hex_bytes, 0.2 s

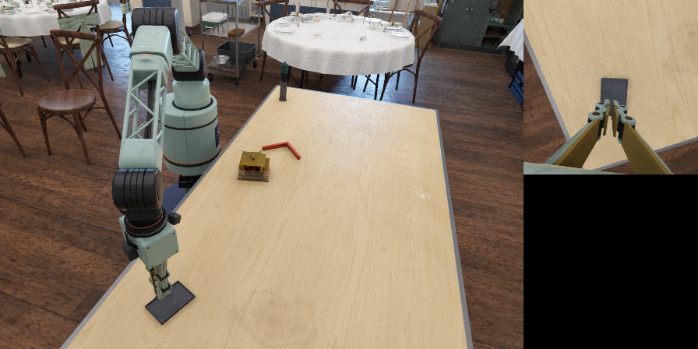R -246 797 564, -1 100 1, 69 1 -73, 6. Base. Camera 867, 1 59 80, 100 -2 0

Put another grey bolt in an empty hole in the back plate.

7FC7F5802800800800FFF804814800
